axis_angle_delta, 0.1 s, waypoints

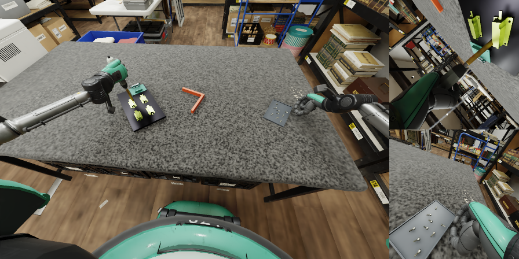R 603 -406 24, 8 30 -95, 97 -26 0, 1, tips 17 35 106, 18 59 108, 6 44 74, -10 40 66, -21 39 60. L 645 431 173, 69 72 -9, -70 70 16, 0, tips 34 -64 103, 20 -39 66, 6 -38 67, -9 -33 63, -22 -31 61. Base. Camera 135 7 508, 55 7 -83, 10 -99 -2

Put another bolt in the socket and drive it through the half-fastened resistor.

right position: 0.5 2.2 -1.6; rotation: -0.08 0.02 -1.00 2.9; thumb: 0.0 0.0 0.0; index: 0.0 -0.1 0.0; middle: 0.0 0.0 0.1; ring: 0.0 0.0 -0.1; little: 0.0 0.0 -0.1
left position: 0.0 0.1 -0.6; rotation: 0.97 -0.23 0.00 0.9; thumb: -0.1 -0.1 -0.1; index: 0.2 -0.8 -0.9; middle: 0.0 -0.7 -0.9; ring: 0.0 -0.8 -1.0; little: 0.0 -0.8 -1.3
base: 0.0 -0.1 0.0
